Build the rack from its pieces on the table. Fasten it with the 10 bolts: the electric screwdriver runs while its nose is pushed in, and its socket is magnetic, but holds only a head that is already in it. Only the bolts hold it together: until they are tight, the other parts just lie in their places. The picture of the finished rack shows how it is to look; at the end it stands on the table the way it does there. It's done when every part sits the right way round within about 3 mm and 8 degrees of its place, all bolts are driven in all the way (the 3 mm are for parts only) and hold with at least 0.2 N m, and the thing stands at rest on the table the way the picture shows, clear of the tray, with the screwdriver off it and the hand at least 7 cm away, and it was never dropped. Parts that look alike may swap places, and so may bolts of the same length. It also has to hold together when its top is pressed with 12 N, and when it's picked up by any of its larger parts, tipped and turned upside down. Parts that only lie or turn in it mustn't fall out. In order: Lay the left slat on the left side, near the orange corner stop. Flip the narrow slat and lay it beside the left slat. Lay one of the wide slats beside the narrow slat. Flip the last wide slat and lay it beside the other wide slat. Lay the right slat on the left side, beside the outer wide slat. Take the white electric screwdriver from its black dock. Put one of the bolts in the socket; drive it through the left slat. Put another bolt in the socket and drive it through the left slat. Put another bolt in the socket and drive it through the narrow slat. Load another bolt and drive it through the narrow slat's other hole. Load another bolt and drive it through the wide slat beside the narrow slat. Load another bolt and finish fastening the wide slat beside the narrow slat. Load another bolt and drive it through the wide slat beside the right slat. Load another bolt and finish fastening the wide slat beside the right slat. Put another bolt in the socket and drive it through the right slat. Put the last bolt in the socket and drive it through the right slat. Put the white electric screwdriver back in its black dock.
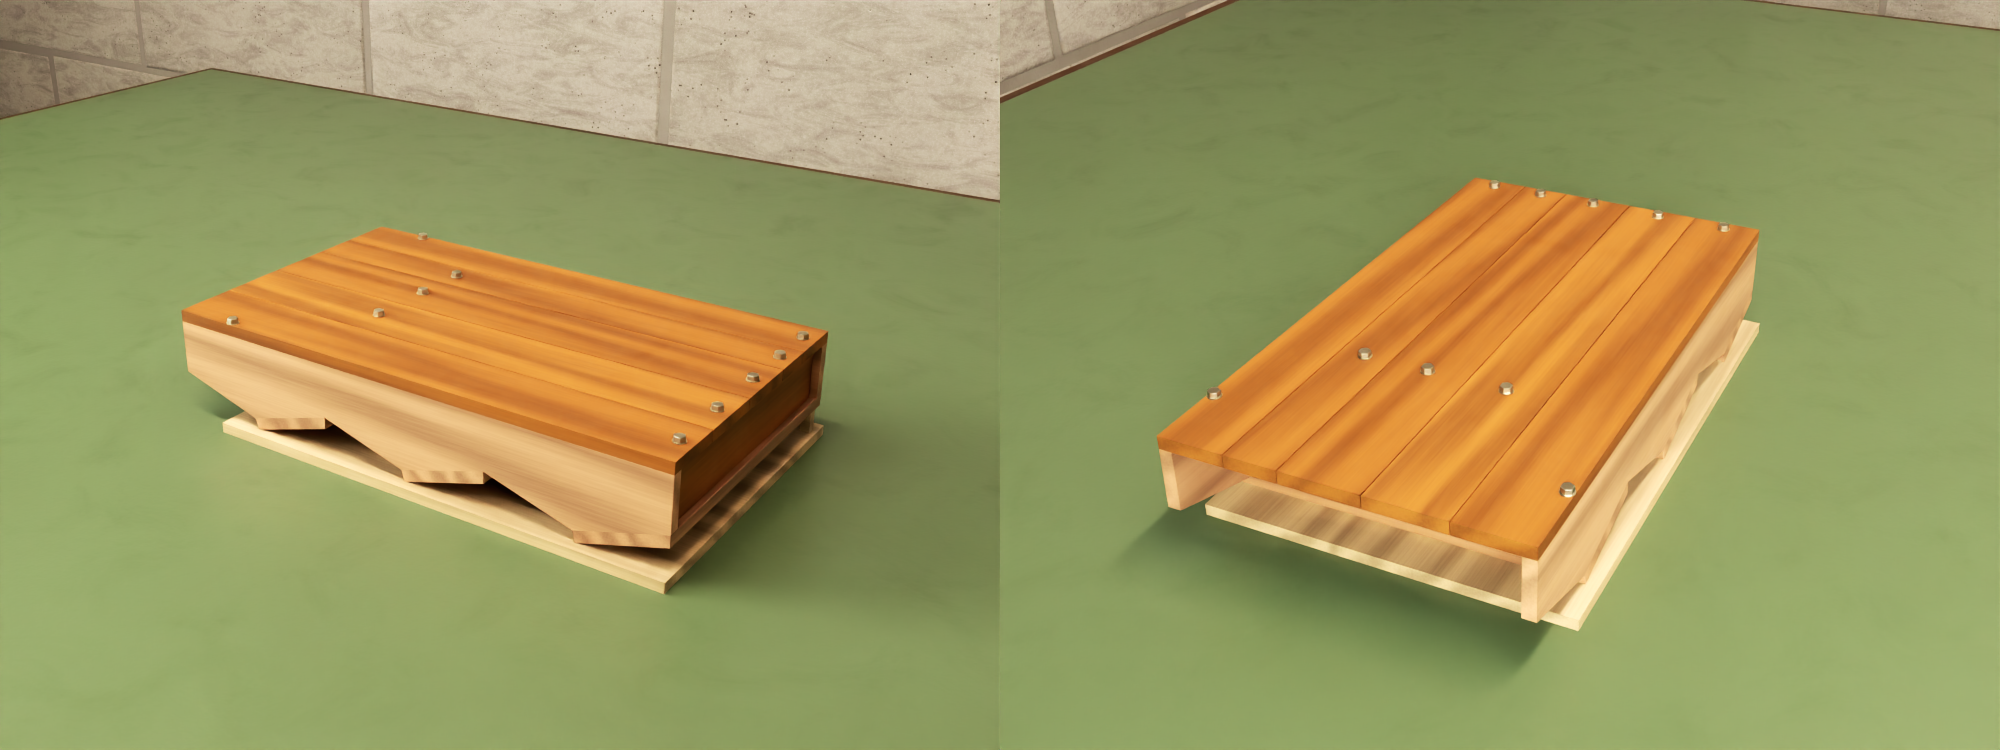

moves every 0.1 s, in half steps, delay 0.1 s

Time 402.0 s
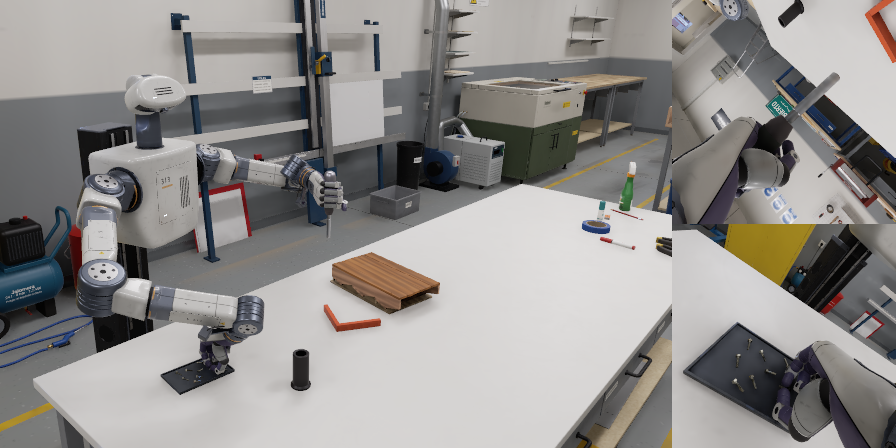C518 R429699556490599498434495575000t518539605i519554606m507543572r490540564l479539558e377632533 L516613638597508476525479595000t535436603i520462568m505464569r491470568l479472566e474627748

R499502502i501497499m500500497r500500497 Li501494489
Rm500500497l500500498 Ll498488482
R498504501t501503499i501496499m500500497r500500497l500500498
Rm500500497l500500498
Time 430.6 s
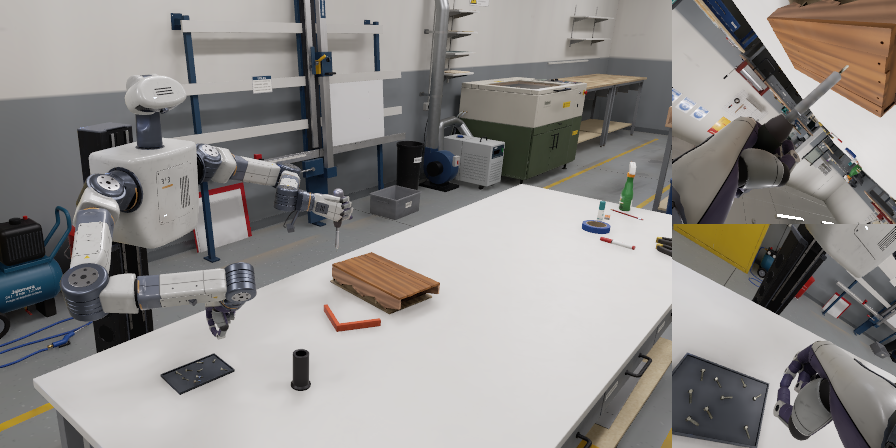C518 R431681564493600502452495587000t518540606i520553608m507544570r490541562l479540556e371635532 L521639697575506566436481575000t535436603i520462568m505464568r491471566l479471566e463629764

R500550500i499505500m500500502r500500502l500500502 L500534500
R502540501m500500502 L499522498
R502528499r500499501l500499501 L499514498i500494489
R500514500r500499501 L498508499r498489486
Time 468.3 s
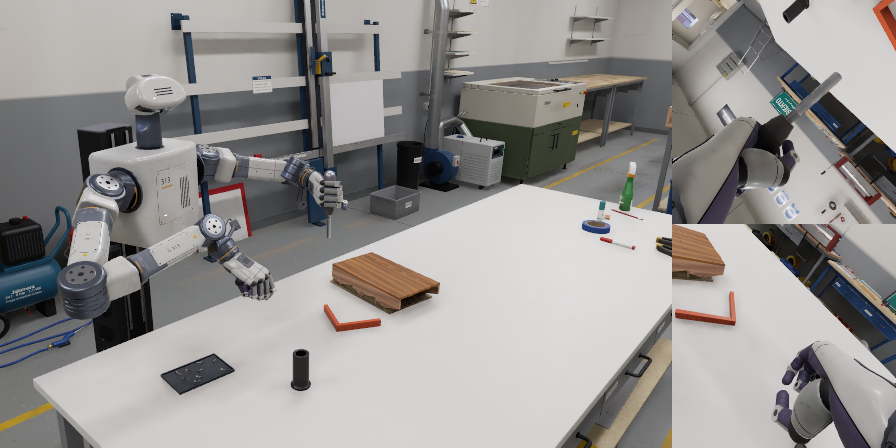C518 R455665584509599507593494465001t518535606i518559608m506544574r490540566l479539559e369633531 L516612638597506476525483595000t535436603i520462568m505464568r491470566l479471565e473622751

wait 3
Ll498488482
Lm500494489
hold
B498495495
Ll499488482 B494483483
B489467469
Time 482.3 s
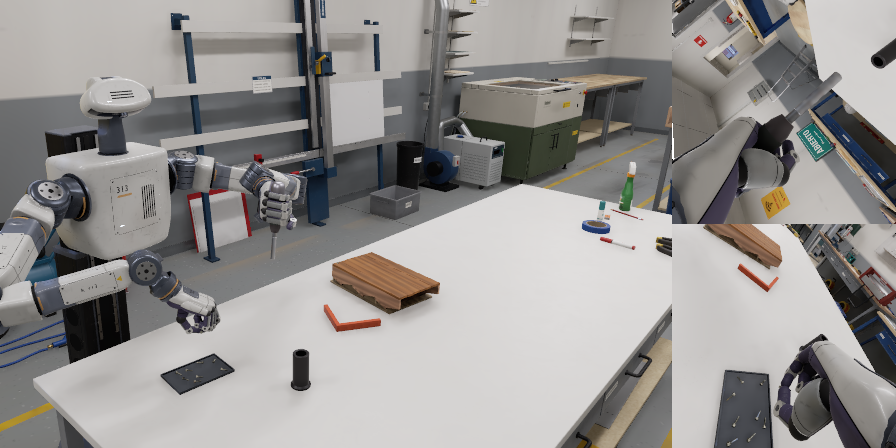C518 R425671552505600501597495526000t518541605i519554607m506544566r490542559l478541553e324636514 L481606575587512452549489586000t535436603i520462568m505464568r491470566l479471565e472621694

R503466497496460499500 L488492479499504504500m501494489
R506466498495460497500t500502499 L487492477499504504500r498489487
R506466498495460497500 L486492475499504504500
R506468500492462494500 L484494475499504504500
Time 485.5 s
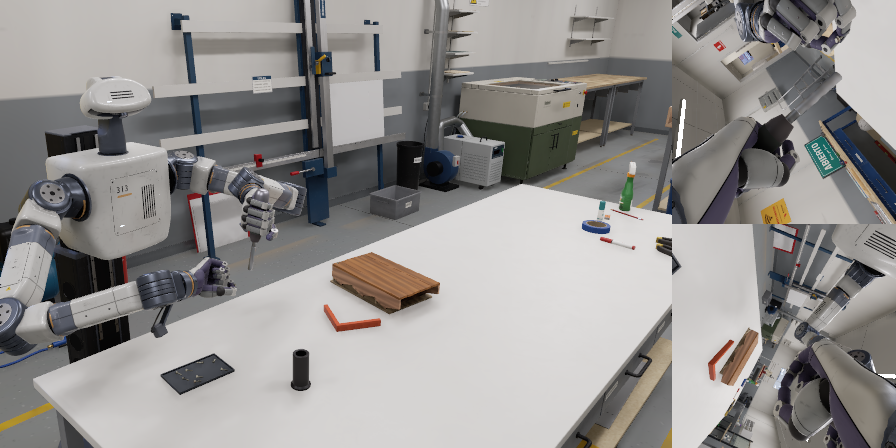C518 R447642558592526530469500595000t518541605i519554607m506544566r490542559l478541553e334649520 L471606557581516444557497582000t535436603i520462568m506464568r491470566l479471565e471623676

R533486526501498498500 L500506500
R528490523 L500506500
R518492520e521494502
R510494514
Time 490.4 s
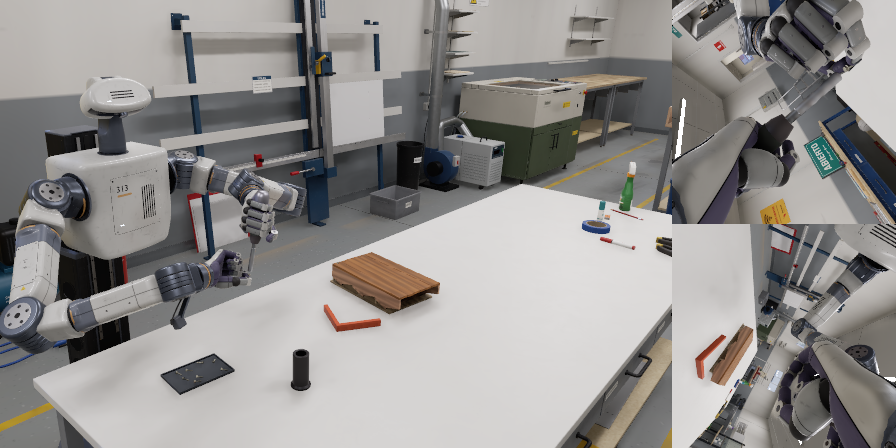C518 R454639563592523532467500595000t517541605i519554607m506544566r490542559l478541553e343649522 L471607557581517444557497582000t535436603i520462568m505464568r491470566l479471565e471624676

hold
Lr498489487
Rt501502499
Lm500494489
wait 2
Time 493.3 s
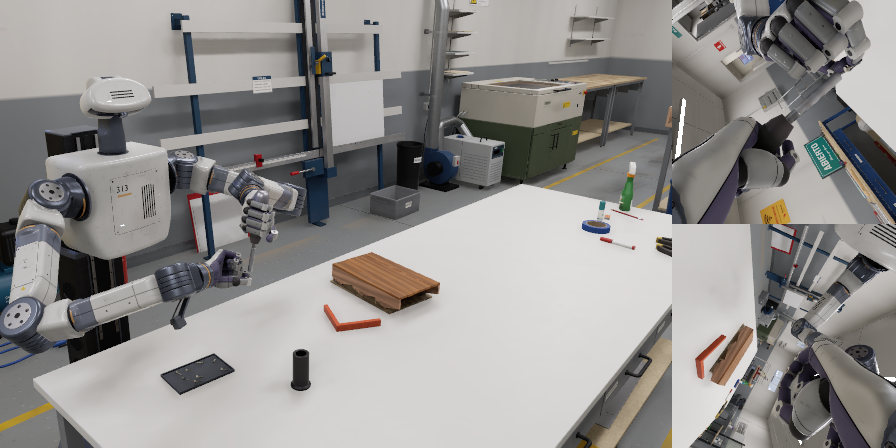C518 R454639563592523532467500595000t517541606i519554608m506544566r490542559l478541553e343649522 L471607557581517444557497582000t535436603i520462568m506464568r491470566l479471565e471624676

Rt501503498 Lm500494489
hold
hold
hold
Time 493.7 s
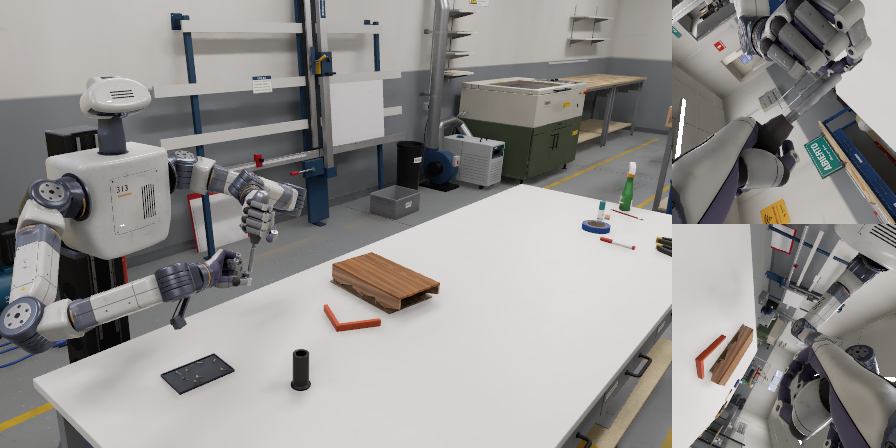C518 R454639563592523532467500595000t517541606i519554608m506544566r490542559l478541553e343649522 L471607557581517444557497582000t535436603i520462568m506464568r491470566l479471565e471624676

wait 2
Lm499494488r498489488l498488482
L500500500
L498506501l499488482
L499510502l499488482
L499508502
L500504500
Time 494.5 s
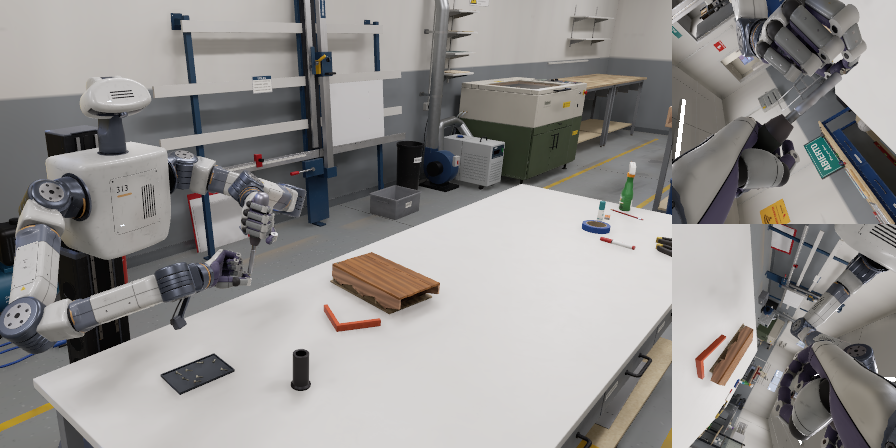C518 R454639563592523532467500595000t517541606i519554608m506544566r490542559l478541553e343649522 L471609557581517444557497582000t535436603i520462568m505464568r491470566l479471565e470625676

hold
L498502499m500494489
L496502499
hold
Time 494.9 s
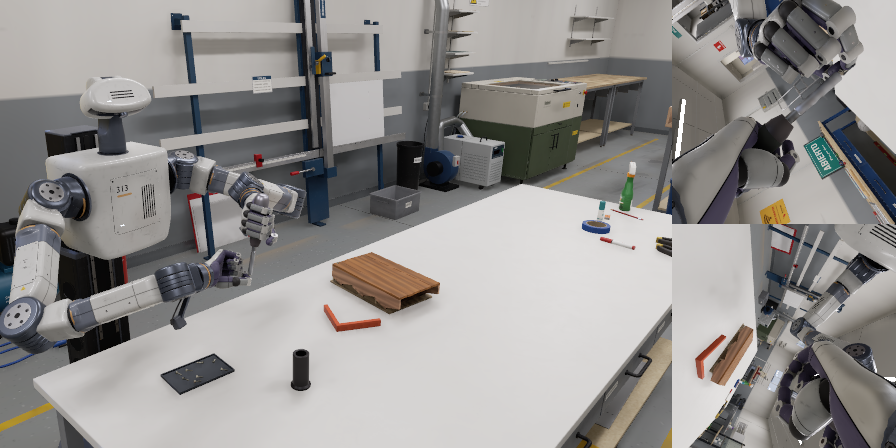C518 R454639563592523532467500595000t517541606i519554608m506544566r490542559l478541553e343649522 L471609557581517444557497582000t535436603i520462568m505464568r491470566l479471565e470625676

Ri500498499 L496502499501502502500
L498504499501506502500
L497504497500512500500r499489487
L496504495498520499500m501494489
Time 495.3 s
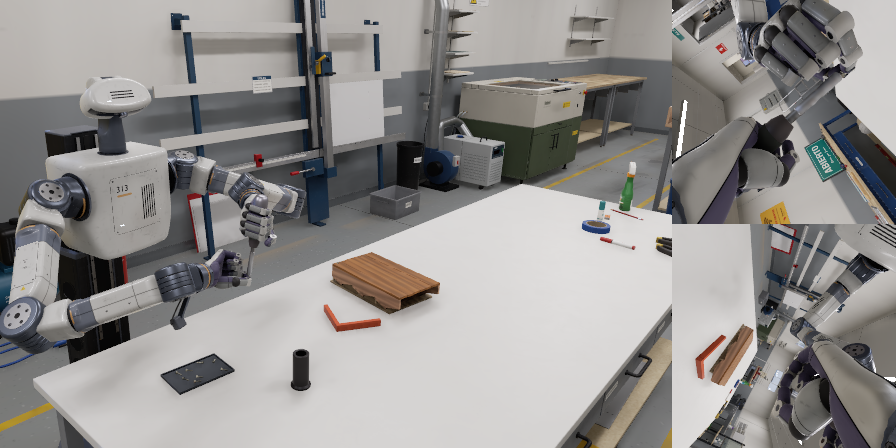C518 R454639563592524532467500595000t518541606i519554608m506544566r490542559l478541553e343649522 L470610557580517442559497581000t535436603i520462568m505464568r491470566l479471565e470626677

L494502493496530499500
L491502490494538500500
Ri500497499 L486500489494542500500
L483500486494540500500e512422528
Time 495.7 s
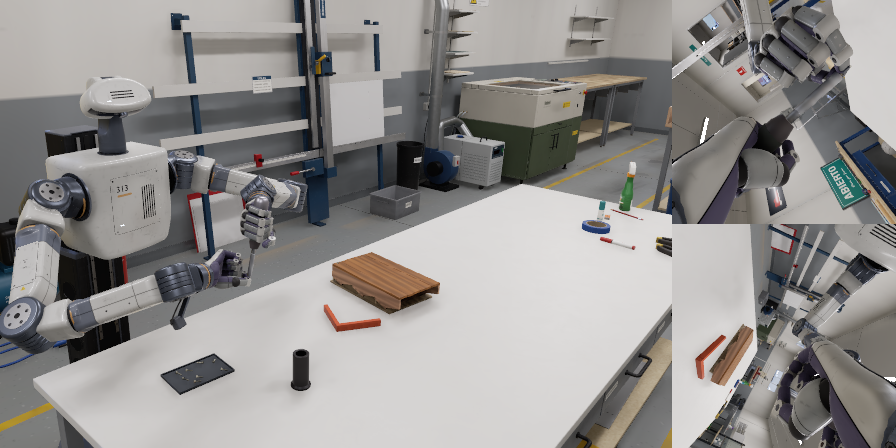C518 R454639563592524532467500595000t518541605i519554607m506544566r490542559l478541553e343649522 L469610554566514426574499567000t535436603i520462568m506464568r491470566l479471565e471623682

L486498489496532499500
L494498493496520501500
L500500500499502502500m500494489
L506502505503488503500
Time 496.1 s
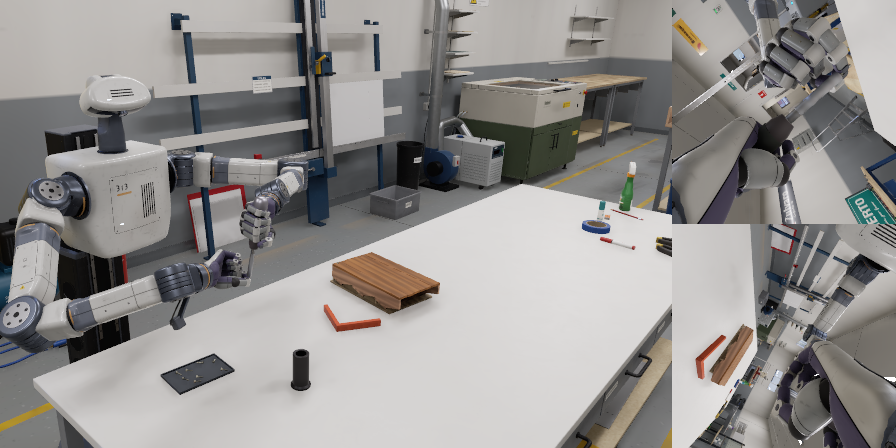C518 R454639563592523532467500595000t518541605i519554608m506544566r490542559l478541553e342649522 L466610552552510415586499552000t535436603i520462567m506464568r491470566l479471565e473607686

L509504510505472503500
L512502513506462505500
L511502516506456505500e484588465
L511500516506456505500r498489488
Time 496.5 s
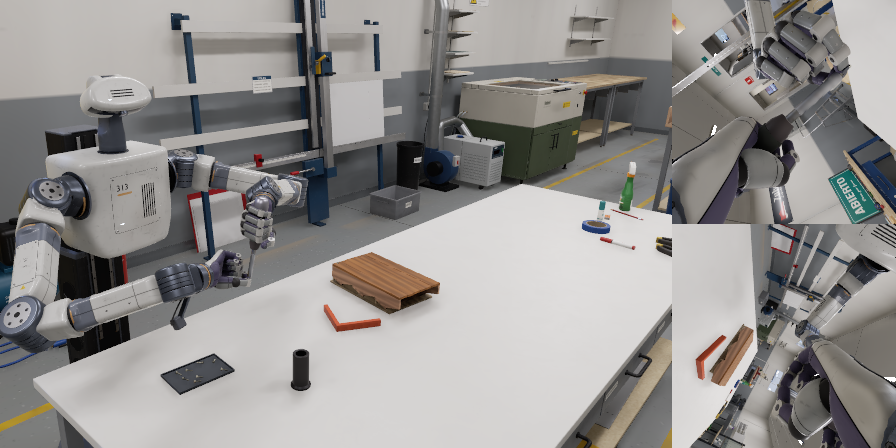C518 R454640564592524532467500595000t518541605i519554608m506544566r490542559l478541553e342649523 L469610554566514426575499566000t535436603i520462567m506464568r491470566l479471565e472619684

L508502514507456504500m499494489
L506500515507456504500l498488482
L505498517505456503500
L505498517505456503500
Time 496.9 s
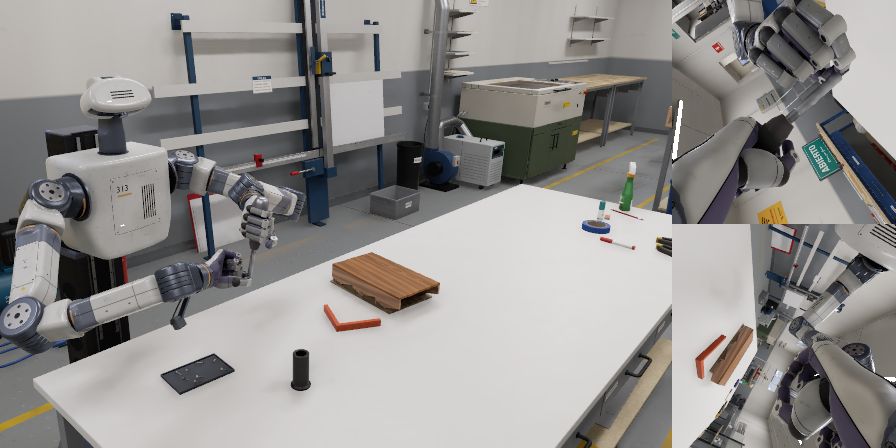C518 R454639563592523532467500595000t518541605i519554608m506544566r490542559l478541553e343649522 L471611557583518447554496584000t535436603i520462567m505464568r491470566l479471565e470628676

L505500517505456503500
L503500518507456504500
L501498518507456504500m500493489l499488482
L501498518506456505500
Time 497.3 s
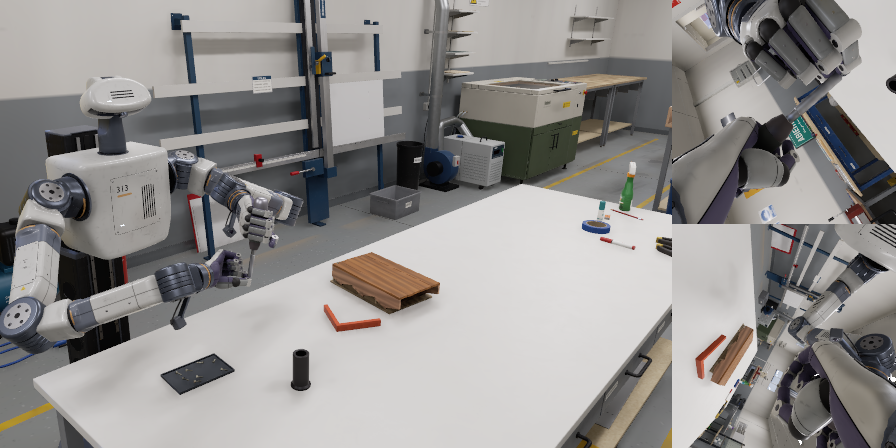C518 R454639563592523532467500595000t518541606i519553608m506544566r490542559l478541553e343649522 L472612561594521472530492595000t535436603i520462567m505464568r491470566l478471565e468628666

L499498519505456503500m500493490
L499498519505456503500
Rt499503499 L497498520507456504500
L497498518506456505500
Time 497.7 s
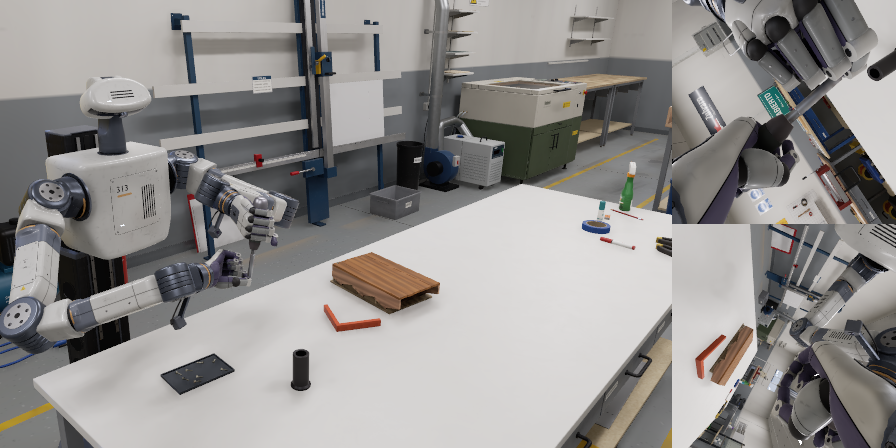C518 R454639563592523532467500595000t518541606i519553608m506544566r490542559l478541553e343649522 L473612566597523500503488599000t535436603i520462567m505464567r491470566l479471565e465626656

L495498518506456505500
L494498514505462503500r499489489
L495500510502476501500m500492491
hold
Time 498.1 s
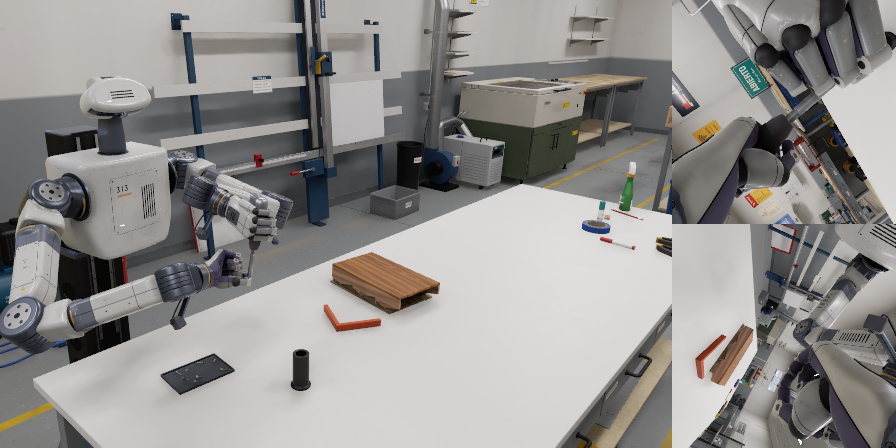C518 R454639563592523532467500595000t518541606i519553608m506544566r490542559l478541553e343649522 L472612569594524525478483596000t535436603i520462567m505464567r491470566l479471565e461623646

hold
hold
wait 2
Lm500492491
hold
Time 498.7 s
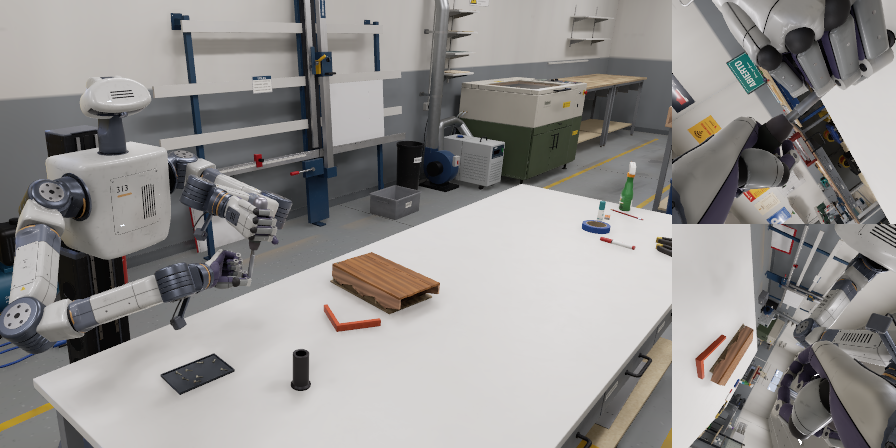C518 R454639563592523532467500595000t518541606i519553608m506544566r490542559l479540554e343649522 L472612570593524527476484596000t535436603i520462567m506464568r491470566l479471565e460623644

Lr499489488
Rr500500501l501499501
Rt499502499m500499501 Lm500492492
Ri500498499m500499502r500500502l500499501
R500500500t499501499l500500501
R500504500i500499499m500500502r500499501l500500501
R498512501r500499501 Ll499488482
R498522499l500500501 Lt499499499m499493491
R496530499
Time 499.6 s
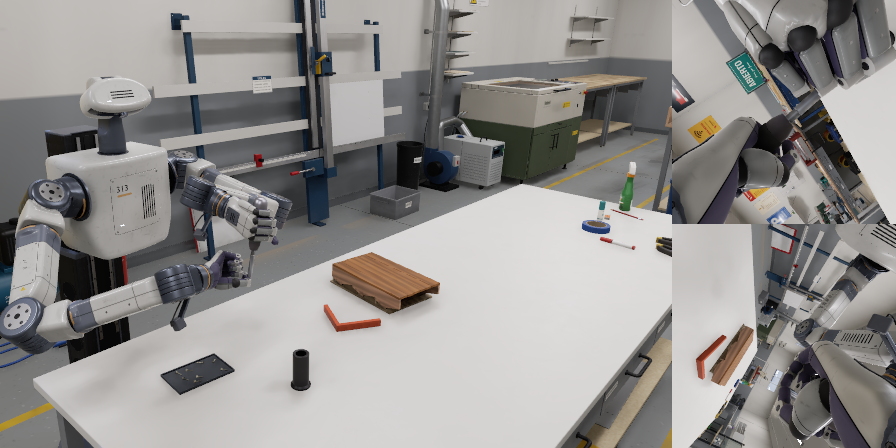C518 R454641563592523532467500595000t517541606i519553607m507543569r490541561l479540555e342650523 L472612570593524527476484596000t535436603i520462567m506464568r491470566l479471565e460623644

R493534498m500500501
R494528500
R496516499t501500500i500499500
R500498500
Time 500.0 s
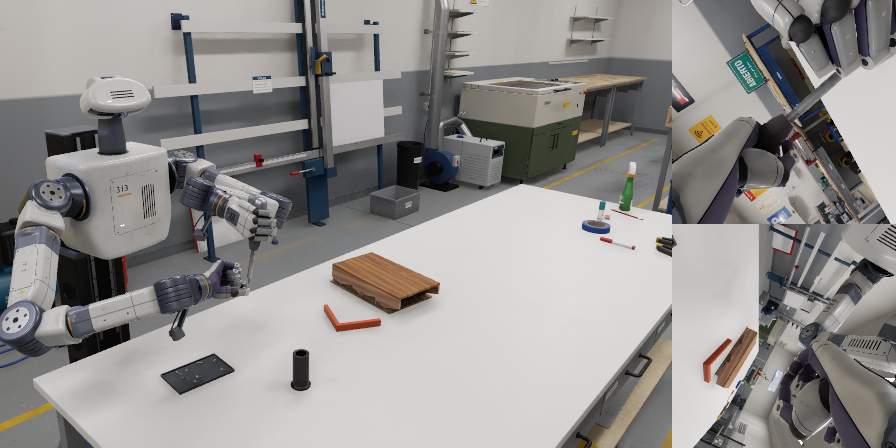C518 R453646563592523532467500595000t517541605i519553607m507543570r490541562l478540556e340652524 L471612570593524527476484596000t535436603i520462567m505464568r491470566l479471565e460623644

Rr500500501
hold
Lr498489488
hold
Lm500493490
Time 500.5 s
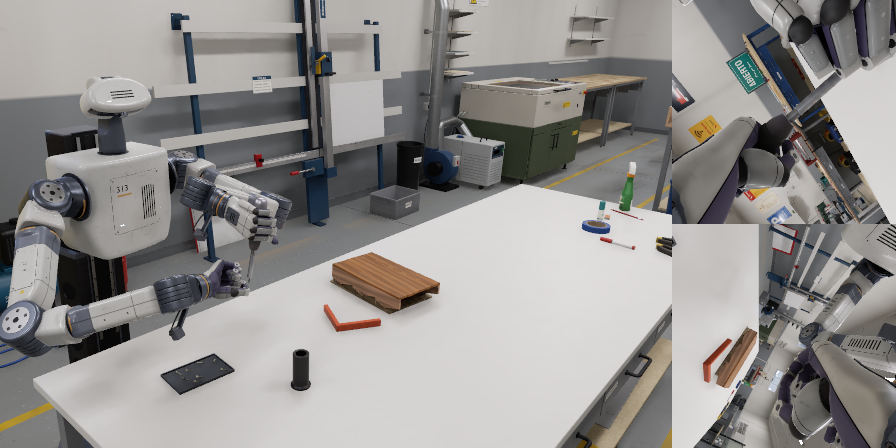C518 R453646563592523532467500595000t518541605i519553607m507543570r490541562l478540556e341652524 L472612570593524527476484596000t535436603i520462567m505464568r491470566l479471565e460623644

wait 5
Rl501500501
hold
hold
Lm500492491
hold
Lr499489488
hold
Lm500492492
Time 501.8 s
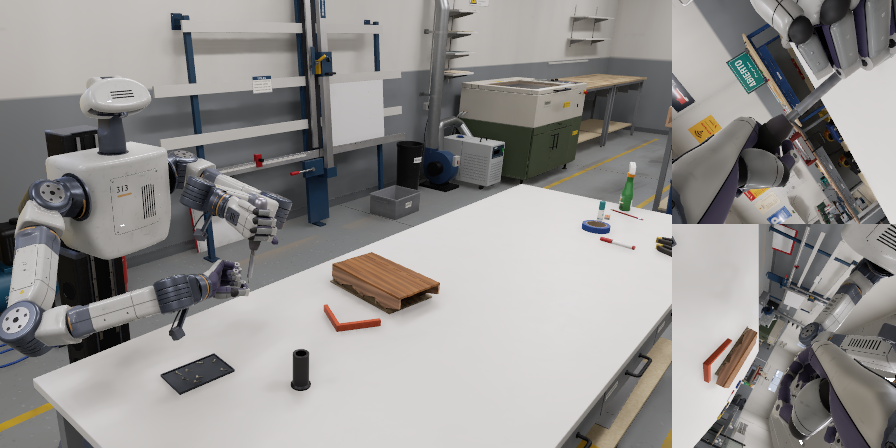C518 R453646563592523532467500595000t518541605i519553607m507543570r490541563l479540557e341652524 L472612570593524527476484596000t535436603i520462567m506464568r491470566l479471565e460623644

hold
hold
hold
hold
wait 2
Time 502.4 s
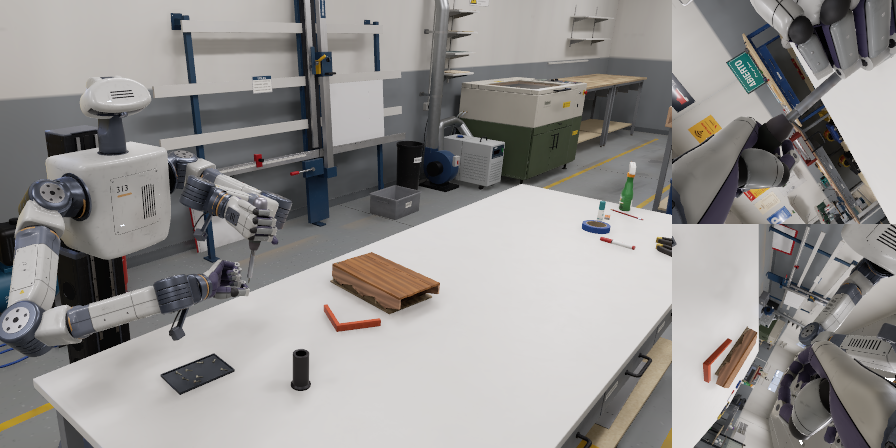C518 R453646563592523532467500595000t518541605i519553607m507543570r490541563l479540557e341652524 L472612570593524527476484596000t535436603i520462567m506464568r491470566l479471565e460623644

hold
hold
hold
Lm499493491
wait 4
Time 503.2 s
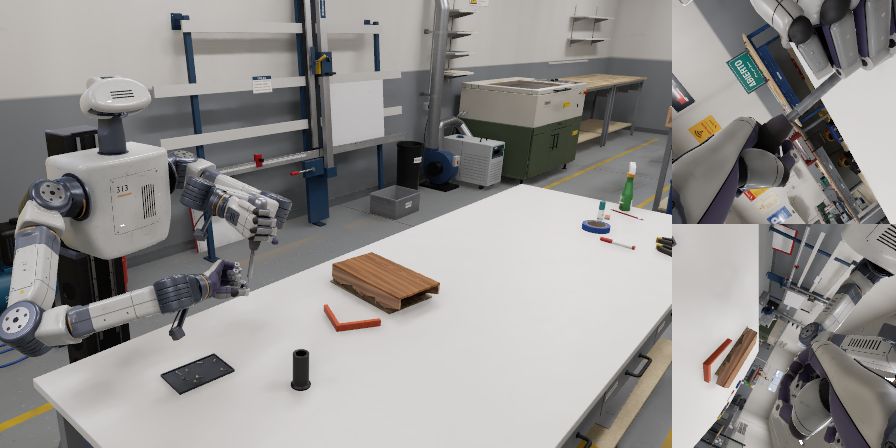C518 R453646563592523532467500595000t518541605i519553607m507543570r490541563l479540557e341652524 L472612570593524527476484596000t535436603i520462567m505464568r491470566l479471565e460623644

hold
hold
hold
hold
Lm500493490
Lr498489488
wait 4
Lm500492491
hold
hold
hold
Lm500492492
hold
Lr499489488
R498502501
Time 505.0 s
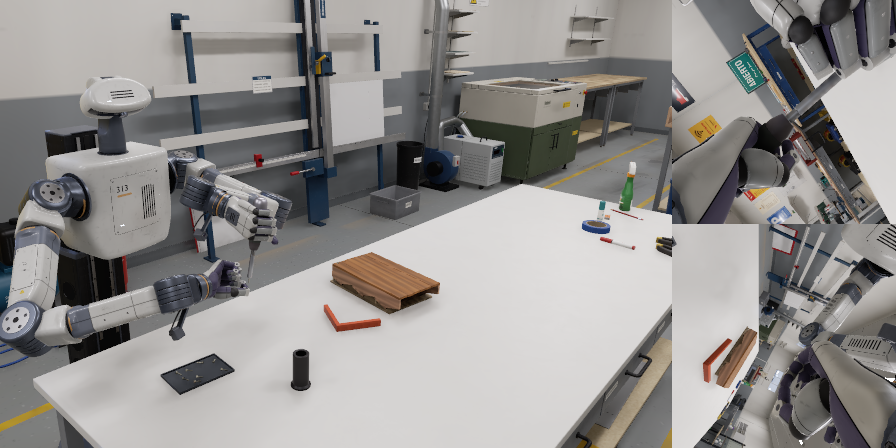C518 R453646563592523532467500595000t518541605i519553607m507543570r490541563l479540557e341652524 L472612570593524527476484596000t535436603i520462567m506464568r491470566l479471565e460623644

R498506499 L501494502
R492510494 L509492508
R486512487 L519492515500498500500
R471518486499500502500 L538500529500496500500
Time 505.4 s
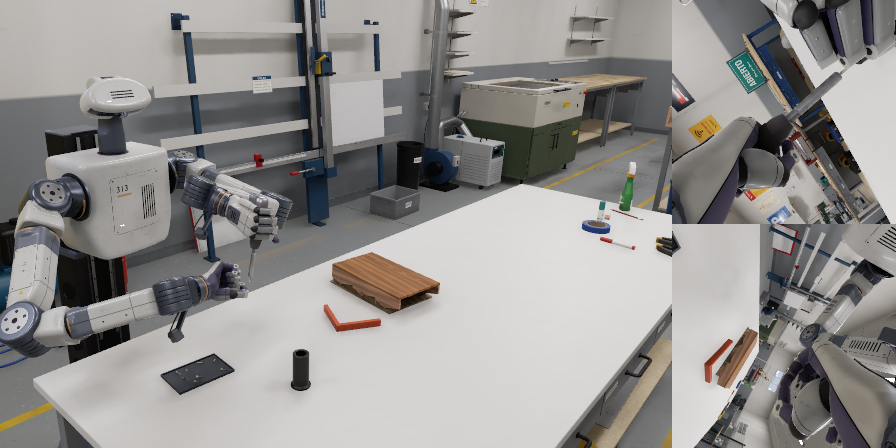C518 R452647562592523532467500595000t518541605i519553607m507543570r490541563l479540557e340653524 L473611571593524527476484596000t535436603i520462567m506464568r491470566l479471565e460623645

R457522488498500507500 L554508543501494498500
R443526496496502514500 L570516555501492498500
R435530506494506521500 L577520563501490498500
R437536512491510534500e441466476 L584522567501490498500i500494490
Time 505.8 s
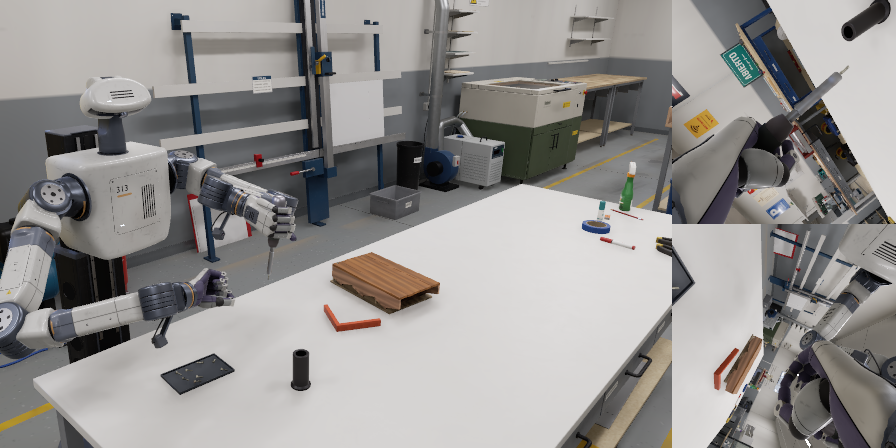C518 R443652560591530530468500595000t518541605i519553607m507543570r490541563l479540557e332652523 L484613579592522532471483594000t535436603i520462567m506464568r491470566l479471565e464624653

R444540514489514547500 L587522569501490498500m499493491
R458540512487518562500 L589524570501490498500e520508584
R470540511488520572500 L589524570501490496500
R481540506490524580500 L587524570503492495500
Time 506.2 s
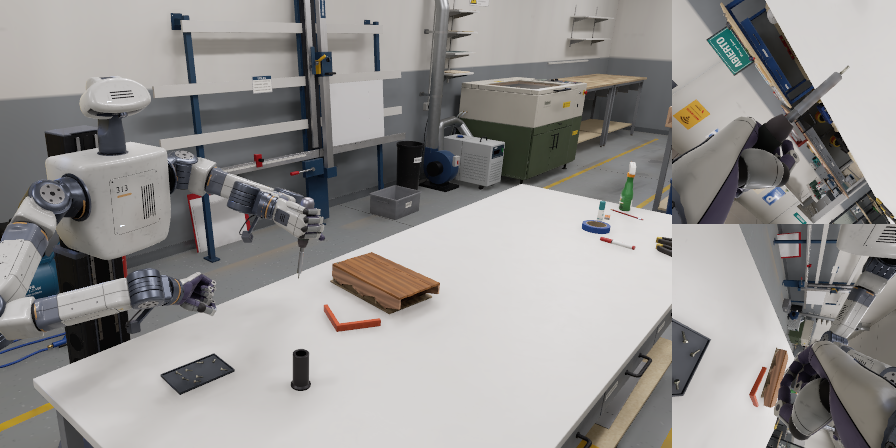C518 R433661562578561518479498598000t518541605i519553607m507543570r490541563l479540557e324645518 L501618593590519538464483592000t535436603i520462567m505464568r491470566l479471565e469627669

R484542503493526583500 L587524570503492497500
R487542500496526587500 L587522570501490498500
R489542499499526584500 L584524567501490498500e501500566
R491544498503524576500 L582524566501490498500m500492492
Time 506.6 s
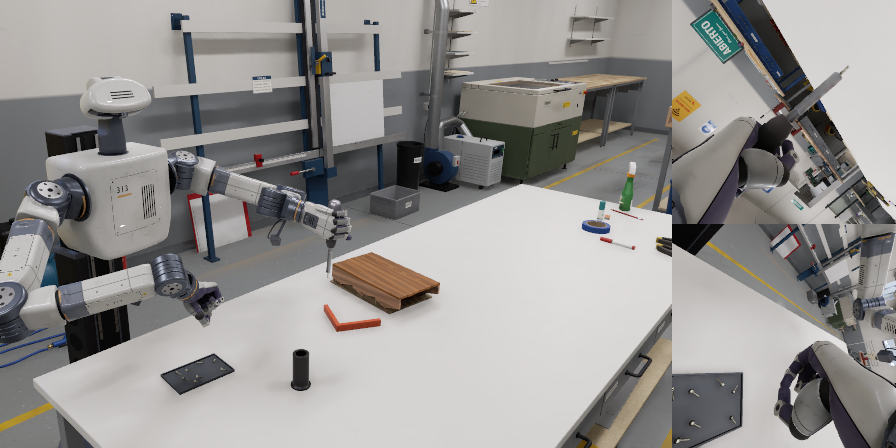C518 R428670562535594505497496600000t518541605i519553607m507543570r490541563l479540557e336638515 L518623607588515545458483589000t535436603i520462567m505464568r491470566l479471565e470629684

R491548498506520563500 L582524568501492498500
R493552498505514546500t500499500i500501500m500500501 L582524568501492498500
R495556497505508530500t500497501i500503500m500500502r500500502l500500501 L582518568503490497500
R498556499503504516500t500495501i499505500m500499503l500499503 L582518568503490497500i501494490
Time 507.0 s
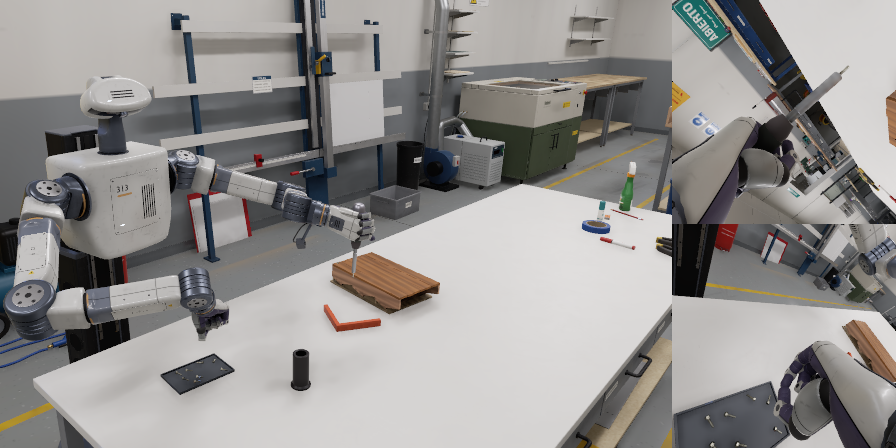C518 R425680562496600506512495599000t518541606i519553607m507543570r490541563l479540557e348638518 L534627621585512550452482586000t535436603i520462567m505464568r491470566l479471565e469629695

R498554501t500495501m500500502r500500502 L584520567501492498500e496494537
R498544501m500500502r500500502 L581524564501492498500
R499536502i500501500e499508502 L576526561501492498500
R500524500m500501501 L563534551501494498500
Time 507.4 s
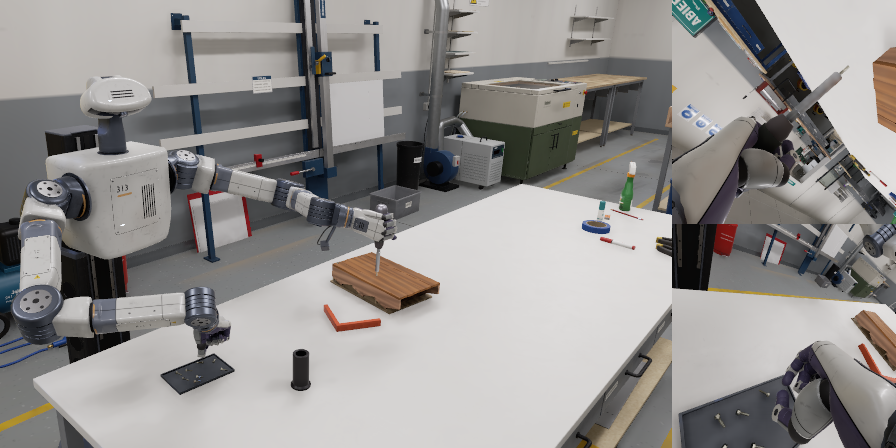C518 R425690562492599507513494599000t518536607i518558608m507543573r490541566l479539559e350642520 L550632634582510556446482582000t535436603i520462567m505464568r491470566l479471565e469628702

L549540540501496498500
R500502500 L528546523500498500500
L513548509
L502544501e498510499
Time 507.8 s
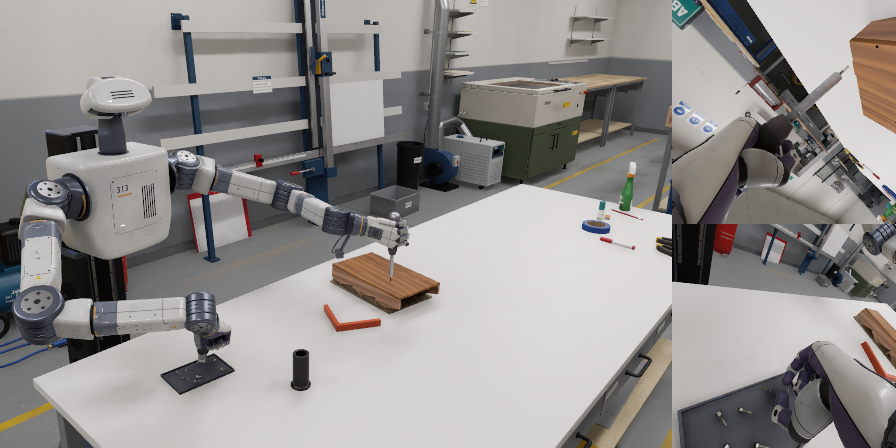C518 R425693562492599507513495599001t518535607i518558608m507544574r490541566l479539560e350642520 L559640642580508559443482580000t535436603i520462567m505464568r491470566l479471565e468630704

L500536500
L500522500r498489489
L499514498
L499508498
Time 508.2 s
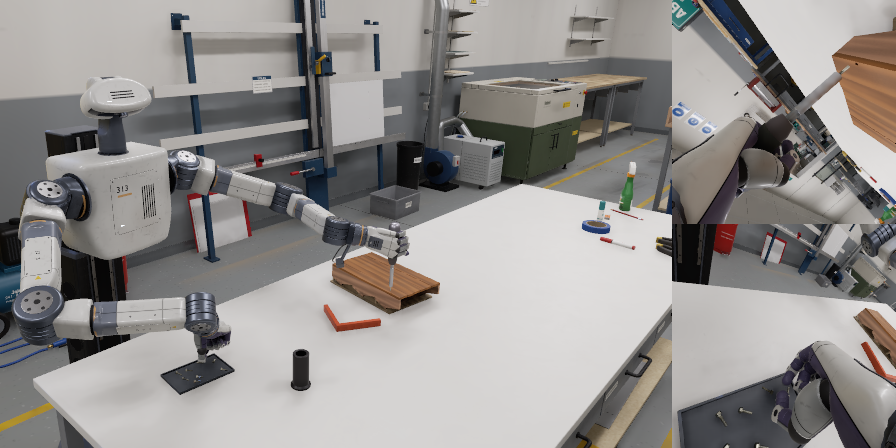C518 R425693562492599507513495599001t518535607i518558608m507544574r490541566l479539560e350642520 L559647641581508559443482580000t535436603i520462567m505464568r491470566l479471565e467632704

hold
L498502501
hold
hold
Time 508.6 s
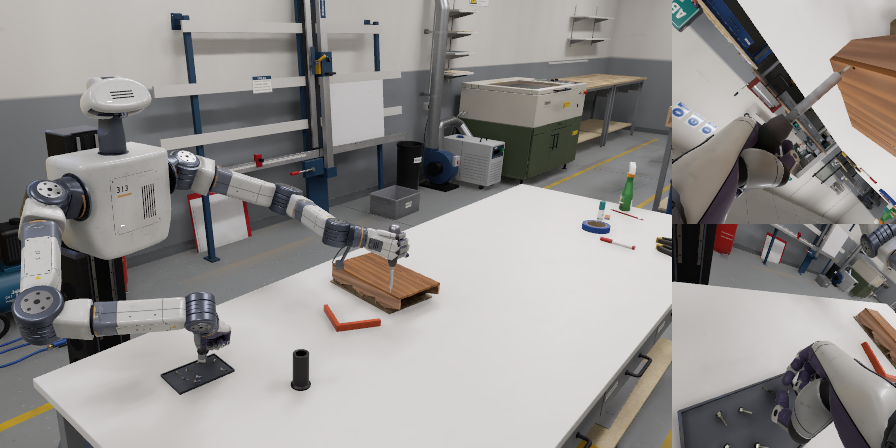C518 R425693562492599507513495599001t518535607i518558608m507544574r490541566l479539560e350642520 L559648641581508559443482580000t535436603i520462567m505464568r491470566l479471565e467633703

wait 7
Li500494490
Lr499489488
hold
hold
L500498500
L503500503l498488482
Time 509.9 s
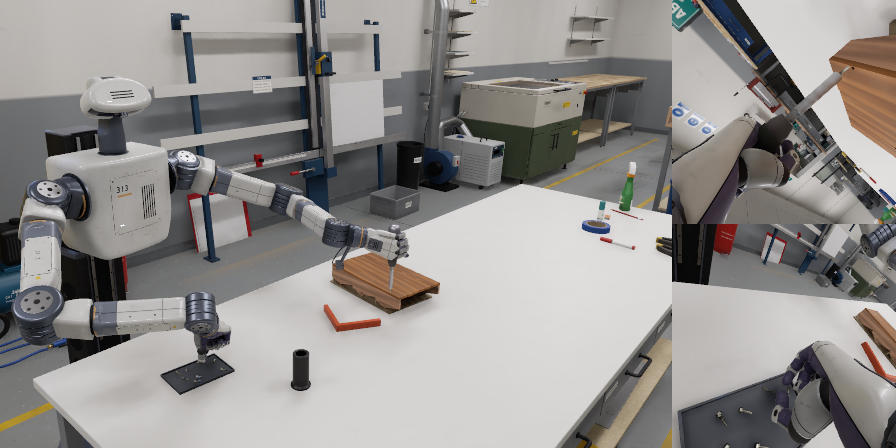C518 R425693562492599507513495599001t518535607i518558608m507544574r490541566l479539560e350642520 L559648641581508559443482580000t535436603i520462567m505464568r491470565l479471565e467633703

L506502507
L506502507
L505502503l499488482
hold
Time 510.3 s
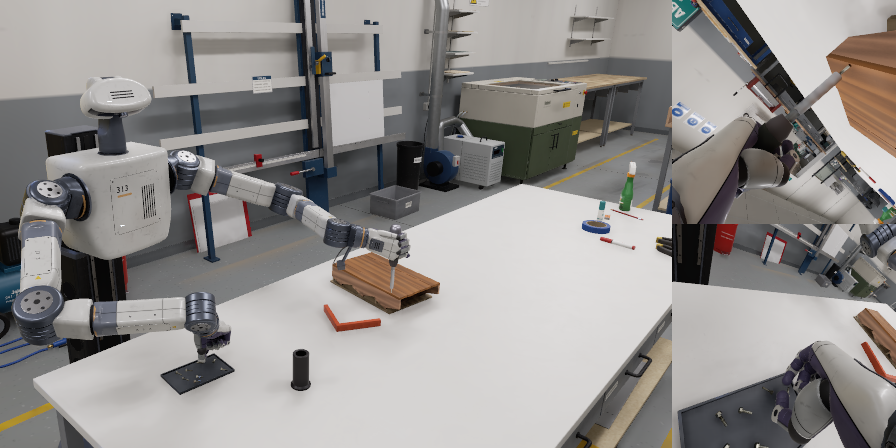C518 R425693562492599507513495599001t518535607i518558608m507544574r490541566l479539560e350642520 L560648642580508559443482580000t535436603i520462567m505464568r491470565l478471565e467633704

L499500498
L498502499
hold
L498502501
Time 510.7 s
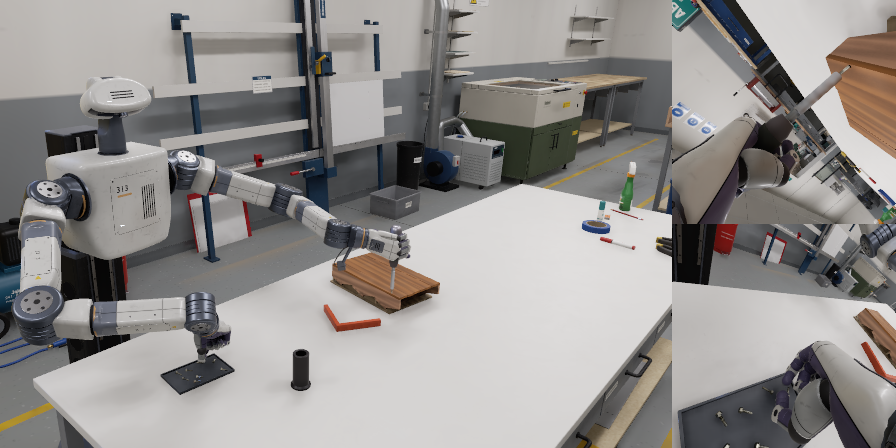C518 R425693562492599507513495599001t518535607i518558608m507544574r490541566l479539560e350642520 L561649642581508559443482580000t535436603i520462567m505464568r491470565l479471565e467633703

hold
L500504500
L500500500
hold
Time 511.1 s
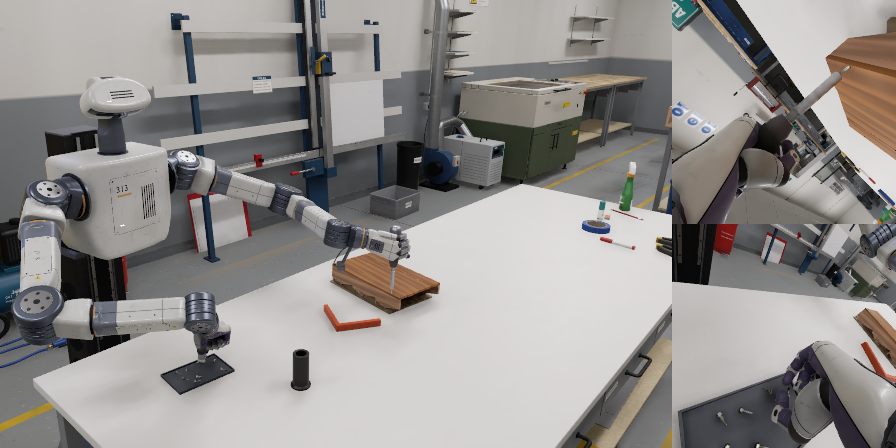C518 R425693562492599507513495599001t518535607i518558608m507544574r490541566l479539560e350642520 L560649642581508559443482580000t535436603i520462567m505464568r491470565l479471565e467633704

hold
Lr498489489
hold
hold
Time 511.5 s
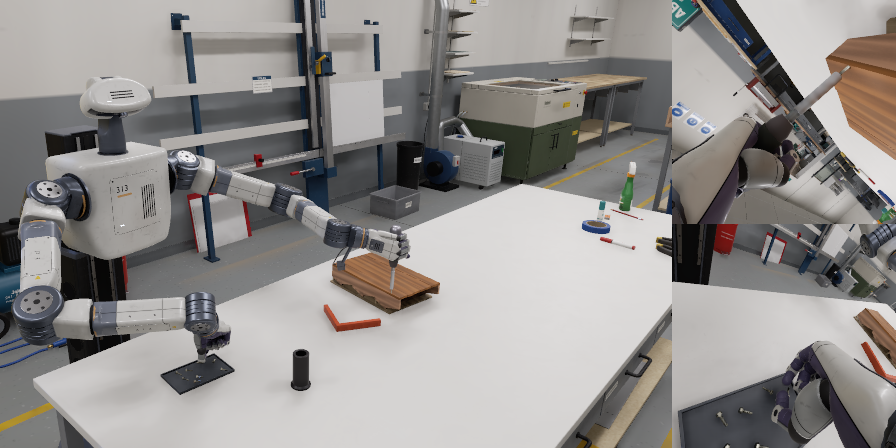C518 R425693562492599507513495599001t518535607i518558608m507544574r490541566l479539560e350642520 L560649642581508559443482580000t535436603i520462567m505464568r491470566l479471565e467633704

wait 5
Li501494491
hold
hold
hold
hold
L502498501
L503500503
L503500503r499489488
L501500504
L499498502
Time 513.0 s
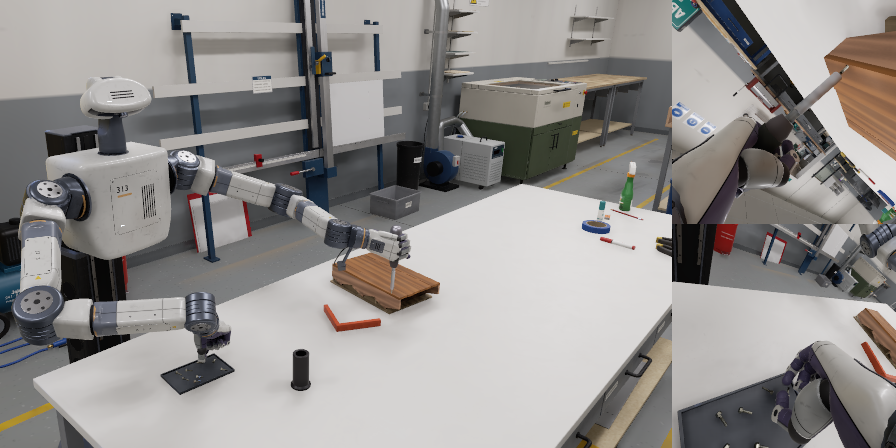C518 R425693562492599507513495599001t518535607i518558608m507544574r490541566l479539560e350642520 L561649643581508559443481580000t535436603i520462567m505464568r491470566l479471565e467633704

L497498503m500492493
L496498499
L497498497
L498498494500500500500
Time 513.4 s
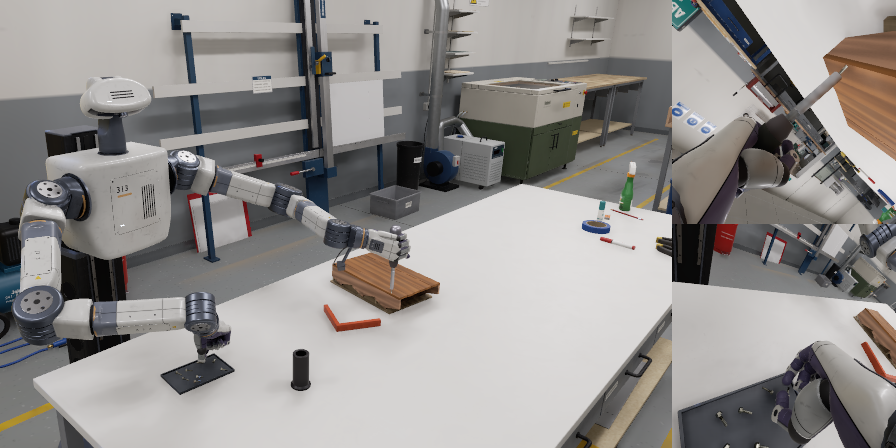C518 R425693562492599507513495599001t518535607i518558608m507544574r490541566l479539560e350642520 L560649643580508559443482580000t535436603i520462567m506464568r491470566l479471565e467633704

L503498495
L503498497i500494490l499488482
L506498498
L505500503m499492492
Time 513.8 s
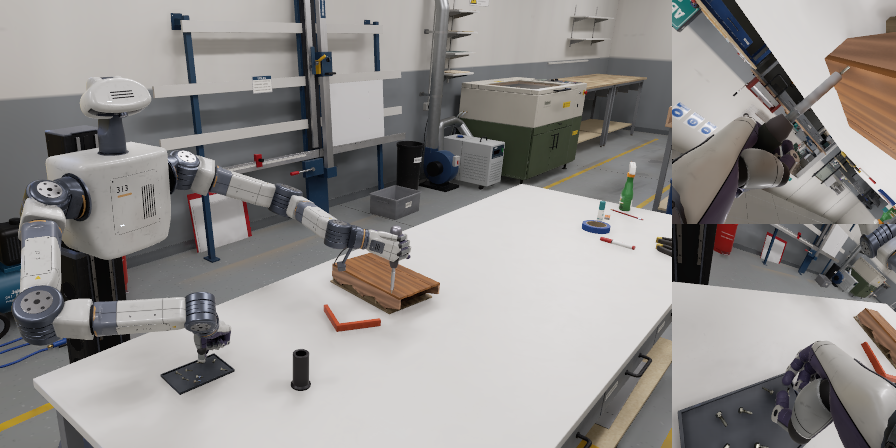C518 R425693562492599506513495599001t518535607i518558608m507544574r490541566l479539560e350642520 L561649642581508559443481580000t535436603i520462567m506464568r491470565l479471565e467634703

L503500503
L499500504
L497500503
hold
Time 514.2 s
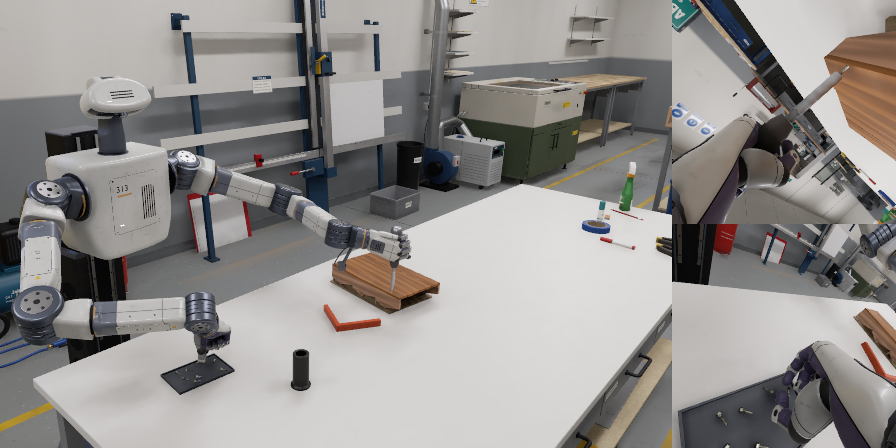C518 R425693562492599507513495599001t518535607i518558608m507544574r490541566l479539560e350642520 L561649642581508559444481580000t535436603i520462567m505464568r491470565l479471565e467633703

hold
hold
hold
Lm500493491
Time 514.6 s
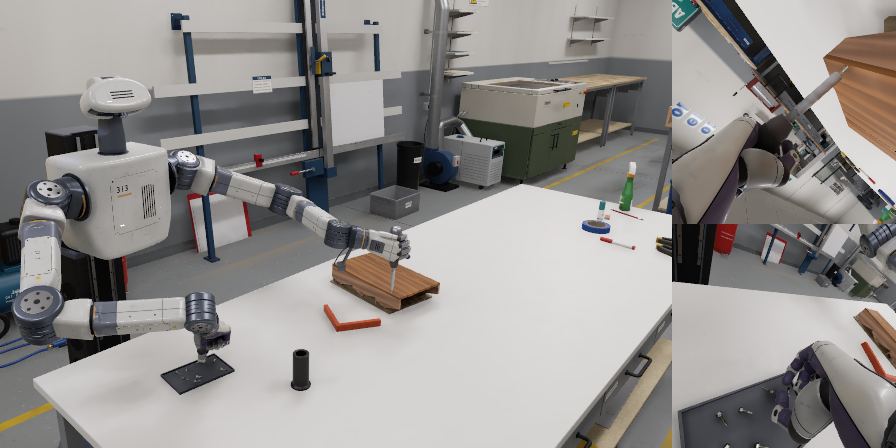C518 R425693562492599507513495599001t518535607i518558608m507544574r490541566l479539560e350642520 L561650643581508559443482580000t535436603i520462567m505464568r491470565l479471565e467634704

hold
hold
Li501494491
Lr498489489
